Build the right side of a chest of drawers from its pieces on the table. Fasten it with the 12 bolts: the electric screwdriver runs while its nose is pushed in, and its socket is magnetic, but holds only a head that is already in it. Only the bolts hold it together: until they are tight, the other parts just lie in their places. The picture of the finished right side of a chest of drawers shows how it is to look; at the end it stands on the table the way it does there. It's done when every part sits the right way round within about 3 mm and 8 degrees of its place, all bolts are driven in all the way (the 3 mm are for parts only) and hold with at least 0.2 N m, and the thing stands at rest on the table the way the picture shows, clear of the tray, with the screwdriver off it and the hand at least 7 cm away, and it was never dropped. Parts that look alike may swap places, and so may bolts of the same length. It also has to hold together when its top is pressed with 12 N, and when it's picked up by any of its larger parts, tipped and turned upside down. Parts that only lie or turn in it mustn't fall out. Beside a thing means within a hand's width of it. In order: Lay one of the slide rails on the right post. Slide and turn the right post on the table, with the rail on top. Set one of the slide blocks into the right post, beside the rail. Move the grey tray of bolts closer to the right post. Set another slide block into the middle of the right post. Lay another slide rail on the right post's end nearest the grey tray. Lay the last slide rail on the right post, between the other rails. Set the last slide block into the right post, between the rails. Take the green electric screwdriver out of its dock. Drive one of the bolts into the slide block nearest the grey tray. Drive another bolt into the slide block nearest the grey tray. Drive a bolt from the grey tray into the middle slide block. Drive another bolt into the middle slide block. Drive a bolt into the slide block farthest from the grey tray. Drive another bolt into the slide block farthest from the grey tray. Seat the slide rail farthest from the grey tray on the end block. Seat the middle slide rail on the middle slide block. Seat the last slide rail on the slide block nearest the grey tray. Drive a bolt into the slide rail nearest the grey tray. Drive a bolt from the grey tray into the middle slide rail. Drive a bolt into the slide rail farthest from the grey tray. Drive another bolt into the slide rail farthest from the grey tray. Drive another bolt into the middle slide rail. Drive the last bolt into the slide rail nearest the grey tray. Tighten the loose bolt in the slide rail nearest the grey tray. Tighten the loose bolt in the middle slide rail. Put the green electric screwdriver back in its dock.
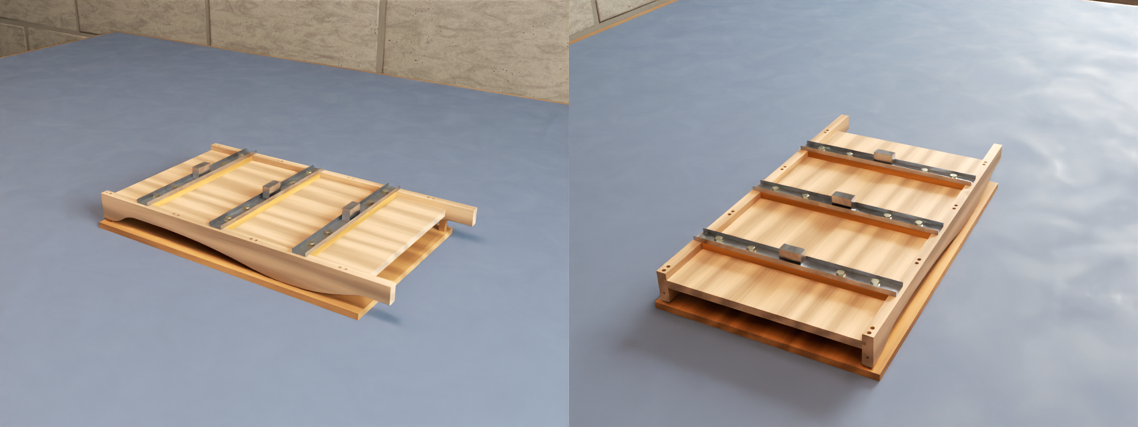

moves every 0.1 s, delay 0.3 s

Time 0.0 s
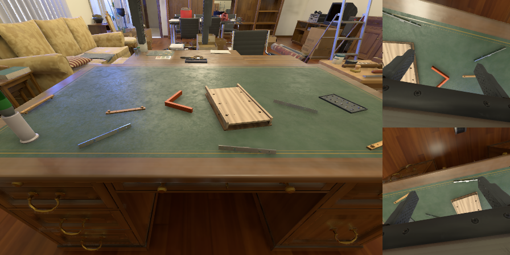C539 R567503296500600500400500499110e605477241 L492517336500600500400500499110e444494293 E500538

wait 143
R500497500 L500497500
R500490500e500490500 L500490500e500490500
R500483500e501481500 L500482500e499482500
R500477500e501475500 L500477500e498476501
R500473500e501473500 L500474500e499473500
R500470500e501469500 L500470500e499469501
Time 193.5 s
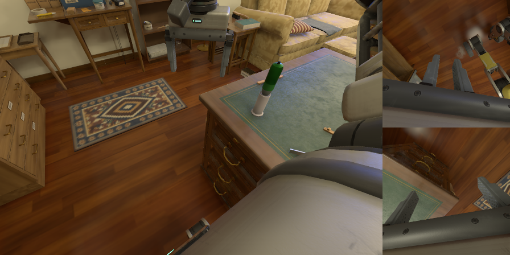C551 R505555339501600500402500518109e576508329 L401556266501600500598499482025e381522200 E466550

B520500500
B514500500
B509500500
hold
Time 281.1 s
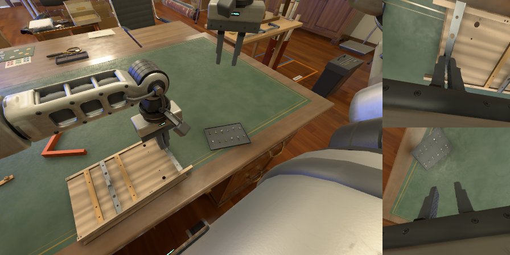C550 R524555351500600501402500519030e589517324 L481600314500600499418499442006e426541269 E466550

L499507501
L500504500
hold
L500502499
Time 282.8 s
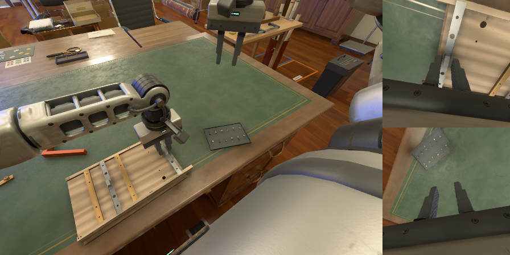C550 R524555351500600501402500519030e589517324 L481607315500600499418500442019e426544268 E466550

L500486500
L500482499
L500479499
L500480500
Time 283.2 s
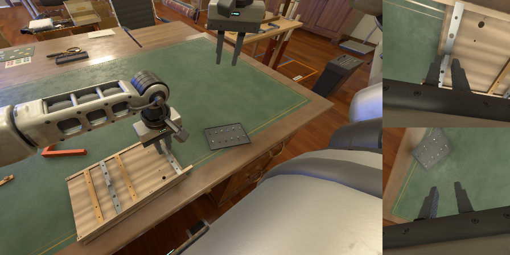C550 R524555351500600501402500519030e589517324 L481605315500600499418500442019e426543268 E466550

L500484501
L500491501
hold
hold
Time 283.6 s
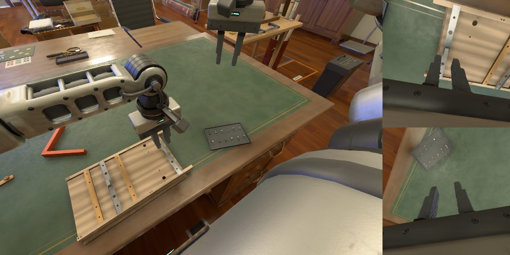C550 R524555351500600501402500519030e589517324 L481596314500600500418500442019e425539269 E466550

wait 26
E509500
E533500
E566500
E599500
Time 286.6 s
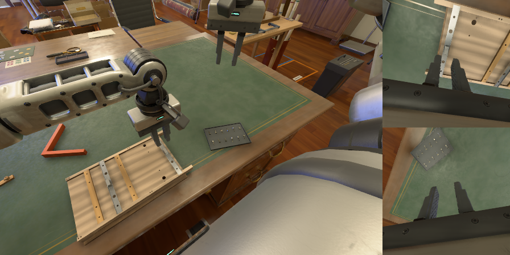C550 R524555351500600501402500519030e589517324 L481595315500600499418500442019e425538269 E466550

E622500
E631500
E624500
E601500
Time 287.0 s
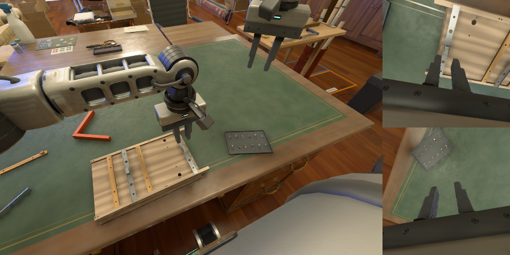C551 R551555343500600501408500540030e608517302 L501595317500600499407500462019e436538285 E479550

E567500
hold
hold
hold
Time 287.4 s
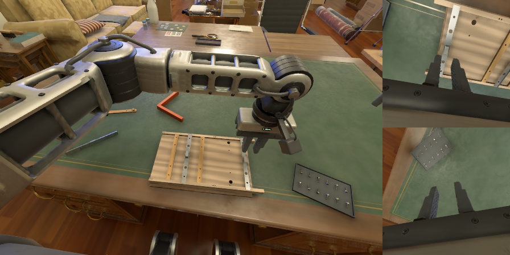C551 R602555302500600501442500581030e630517238 L545595306500600500401500515019e473538312 E510550

hold
hold
hold
hold
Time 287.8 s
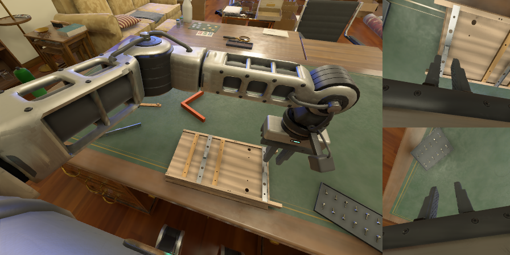C551 R610555290500600501452500588030e630517222 L554595300500600500404500527019e483538314 E517550

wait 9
L499500500
L495500502500498500500
L490500504500495500500
L483500506500491500500
L477500507500488500500
L470499510500485500500
L465499511500482500500
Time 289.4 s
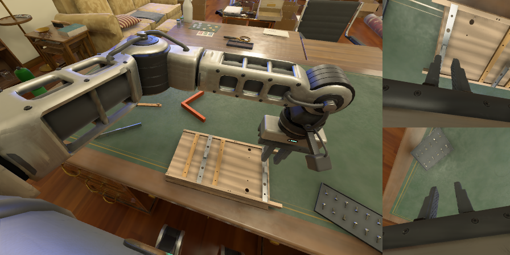C551 R610555290500600501452500588030e630517222 L552595301500600500403500523019e481538316 E517550

L463500510500481500500
L463502509500481500500
L463502511500482501500
L464501512500482501500
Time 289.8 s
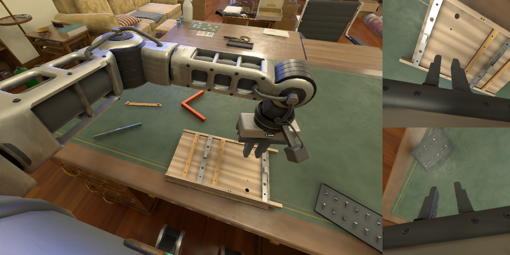C551 R610555290500600501452500588030e630517222 L539594305500600500400500501019e469538320 E517550

L464500512500482501500
L464499512500482500500
L464499511499481500500
L464500510499481500500
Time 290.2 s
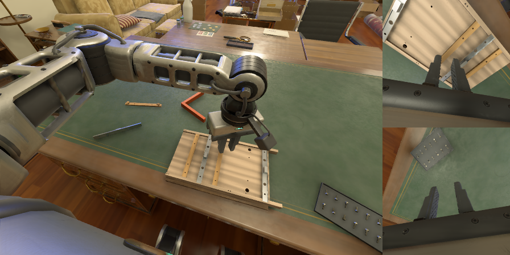C551 R610555290500600501452500588030e630517222 L523595309500600500404500473019e452538322 E517550

L463500510500482501500
L463500511500482501500
L464500512500482500500
L464500512500482500500
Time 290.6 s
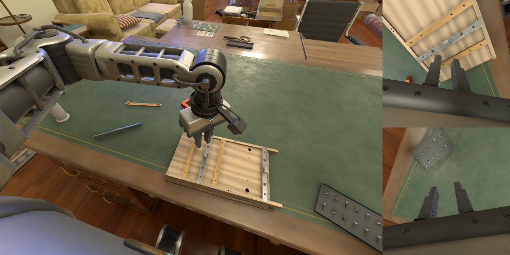C551 R610555290500600501452500588030e630517222 L507595314500600499415500447019e435538321 E517550

L464500511500481501500
L464500510500481501500
L463501511500482500500
L463501512500482500500
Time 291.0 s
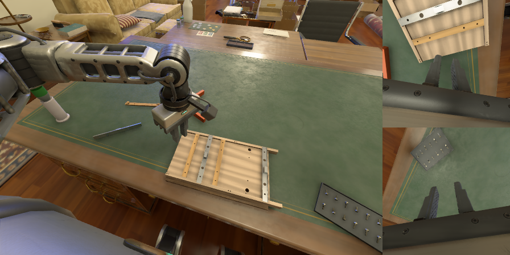C551 R610555290500600501452500588030e630517222 L491594319500600500433500426019e419538316 E517550

L464501512500482500500
L465502511500482501500
L464502510500482501500
L463501509500481500500
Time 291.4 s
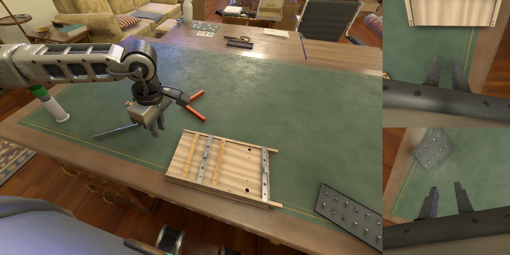C551 R610555290500600501452500588030e630517222 L475595324500600500456500410019e405537307 E517550

L464501510500481500500
L464501512500482500500
L463501513500482500500
L463501513500482501500
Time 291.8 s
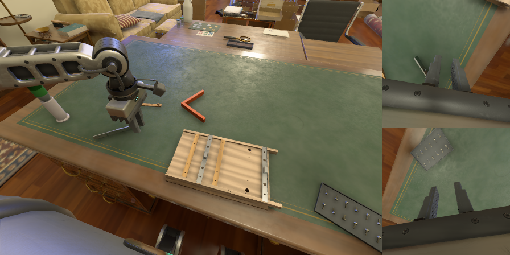C551 R610555290500600501452500588030e630517222 L459595328500600499483500401019e394536297 E517550

L463501513500482501500
L465502511500482500500
L470506509500485500500
L476511508500488500500
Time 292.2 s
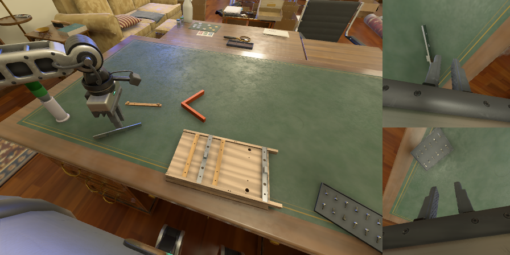C551 R610555290500600501452500588030e630517222 L443596333500600499511499401019e387534288 E517550

L484515506501492501500
L491516503501495501500
L496513502500498500500
L498510501
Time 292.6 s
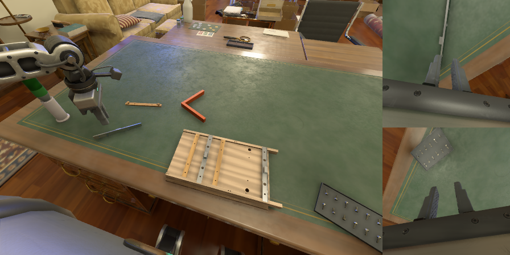C551 R610555290500600501452500588030e630517222 L430598337501600499533499406019e384534283 E517550

hold
hold
L500500500
hold
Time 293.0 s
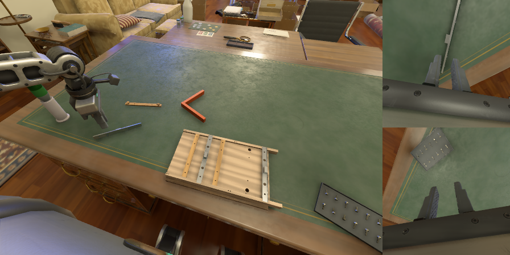C551 R610555290500600501452500588030e630517222 L427605338500600499537499407019e384534283 E517550

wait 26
L501503500
L501507499
L501513499500499500500
L501518499
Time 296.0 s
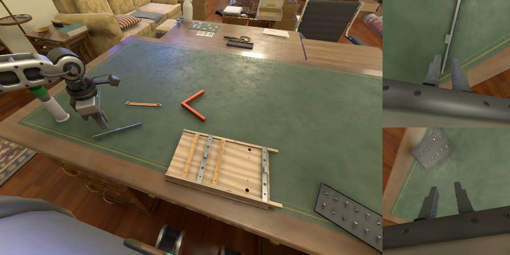C551 R610555290500600501452500588030e630517222 L427605338500600500537500407019e384534283 E517550

L502518499
L502515499
L501512500
L500510500
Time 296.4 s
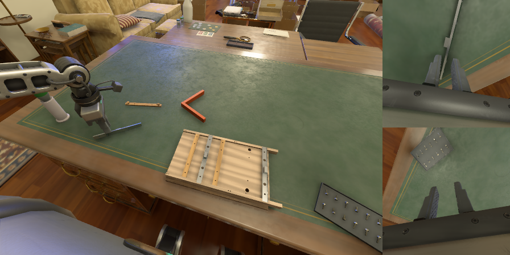C551 R610555290500600501452500588030e630517222 L428611338500600499538499408019e384536284 E517550

L500507499
L501504499
hold
hold
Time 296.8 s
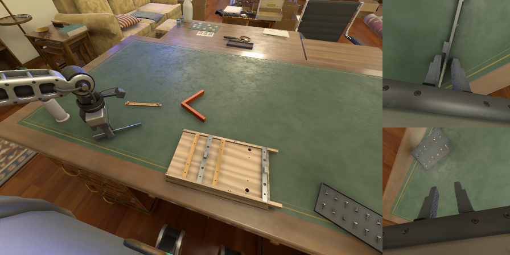C551 R610555290500600501452500588030e630517222 L428616338500600499538499408019e385537285 E517550

L500500500500499500480
hold
hold
hold
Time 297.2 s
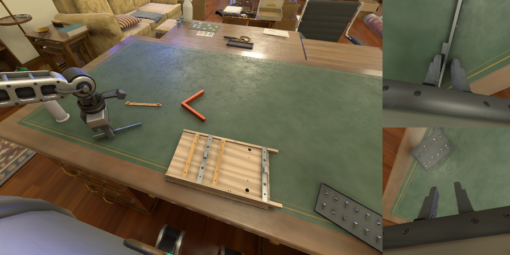C551 R610555290500600501452500588030e630517222 L428617337500600500538500408014e385537285 E517550

hold
hold
hold
hold
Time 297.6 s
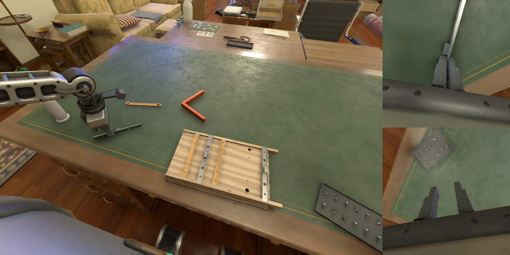C551 R610555290500600501452500588030e630517222 L428617337500600499539499408003e385537285 E517550

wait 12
R500500500500500500494 L500499500
R499500501499501501500 L500495500
R497500503498503502500 L500489501
R493500505496506503500 L501480499
R489500506495508504500e497491513 L502471498500501500500
R486500507494510505500 L504467498501502500500
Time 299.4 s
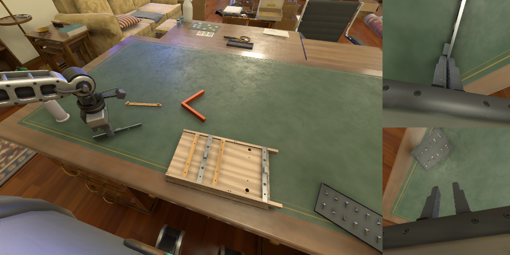C551 R610555290500600500453500588024e630517222 L428616337500600500539500408003e385537285 E517550

R483500509493512506500 L508467498502504500500
R483502509492512507500 L515473498503507500500
R484502508492512507500 L521479499504511501500
R484502508492512507500 L527484500505514501500
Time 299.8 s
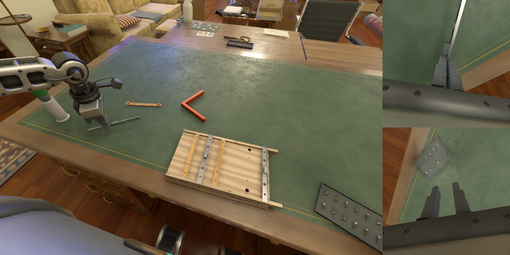C550 R605555292494600493463504593024e628514228 L429605337500600501537501407003e384535283 E517550

R484501509493512507500 L530488500506515500500e507498513
R484501509493513507500 L532491499506516500500
R484500510493513507500 L532491499506517501500
R483500510493512507500 L532490498507517501500
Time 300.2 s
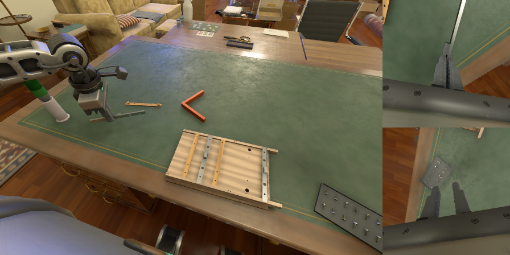C551 R598556296481597483480513597024e626513236 L438595337500600507523507403003e385534284 E517550

R483499510493512507500 L531489498507516500500
R483498510492512507500 L532489498507516500500
R483498510492512507500 L533489498506517500500
R483500510493513507500e495499510 L533490497506517500500e515497518
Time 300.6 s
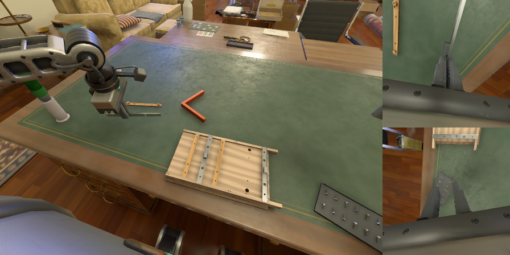C551 R590556300468592478497523597024e624513242 L452590336501599516498516401003e389534291 E517550

R483501510493513507500 L533491496507516501500
R484500510493512507500 L533491496507516501500
R485499511492512507500 L532491497506517500500
R484500511492512507500 L532491498506517500500
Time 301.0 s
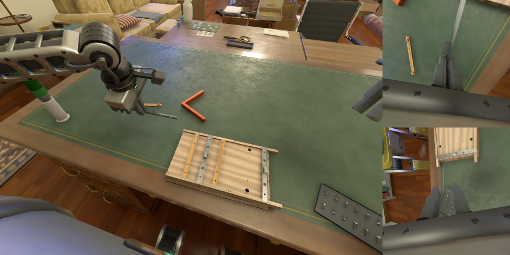C551 R583556304454585474512535593024e622513248 L466585335506597525474526407003e394533298 E517550

R484500510493512507500 L532491498507517500500
R484500511493513507500 L532490498507516500500
R484499512492513506500 L533489498507516500500
R483499511492512506500 L533489498507517501500
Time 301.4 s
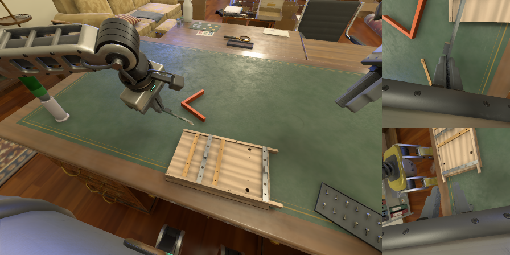C551 R576555309441576474524547585024e620514252 L480581334512594532451534420003e402533306 E517550

R483499510493512507500 L533489498507517501500
R484499510493513507500 L533489497507516500500e523493512
R485500510493513507500 L533489496506516500500
R485500511493512507500 L533489496506517501500
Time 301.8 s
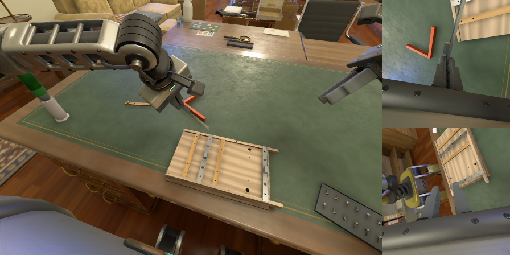C551 R568555314430568478534559573024e619516255 L495577333520590538433541438003e411532312 E517550

R485500511492512507500 L534489497507517500500
R484500511493512507500 L534489496507516500500
R483501510494511506500 L532490496506516500500
R482502508495509505500e499501502 L528491497506515500500
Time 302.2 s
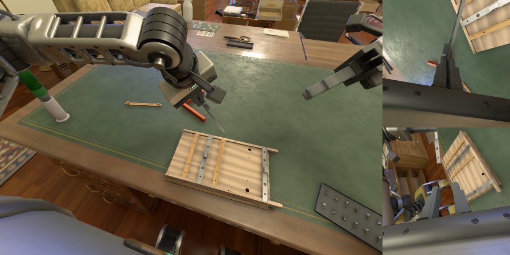C550 R561555318419558486540571558024e619519255 L509572332529587541419545461003e421530317 E517550

R480504506496506504500 L523493498505512500500
R479508503498504502500 L517495498504509500500
R478512501499502501500 L512496499502506500500
R479512500 L506498500501503500500
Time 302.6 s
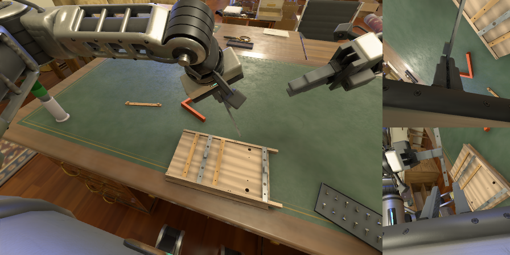C551 R554555323413549494541579544024e619520256 L523568330538583541413547486003e431528320 E517550

R481510500
R487507499
R492505499
hold
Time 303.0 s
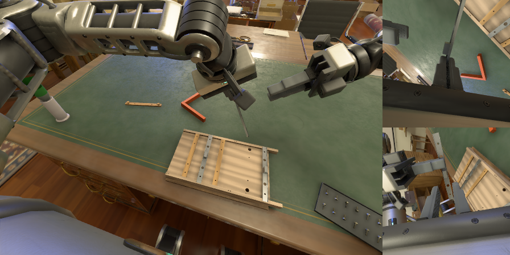C551 R545560323412547496541581541024e618522259 L529566330542581540412547497003e435527321 E517550

hold
hold
hold
hold
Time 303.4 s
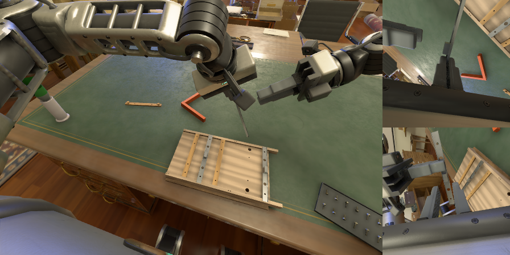C551 R540562323412547496541581541024e617523260 L529566330542581540412547497003e434527321 E517550

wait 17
R499501500
R496502501
R492504500500501499500
R487505500
R485507500500501499500
R485507499500501499500
